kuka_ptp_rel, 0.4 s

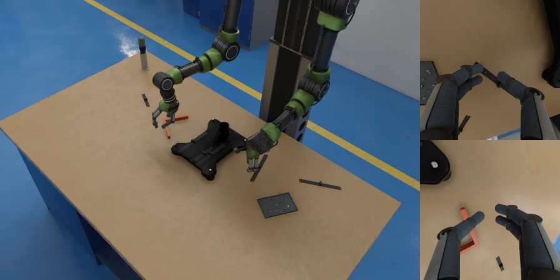R joints 11 2 86 11 -98 24, 502 -297 103, 40 -18 -90, 71 -56 43, 18, tips 0 -18 145, 12 17 146, -12 17 146. L joints -1 -5 86 34 -105 54, 375 153 71, 0 -4 -100, -61 -79 3, 25, tips 0 22 146, 12 -20 147, -12 -20 146. Torso joints 778. Base. Camera 1302 764 1330, -52 -48 -71, -69 72 2

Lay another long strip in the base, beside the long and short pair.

R: PTP_REL {A1 -0.02, A2 0.10, A3 -0.16, A4 0.00, A5 0.03, A6 0.02}
R: GRIP(18.9)
L: PTP_REL {A1 0.49, A2 -6.87, A3 4.61, A4 -1.26, A5 1.59, A6 -1.49}
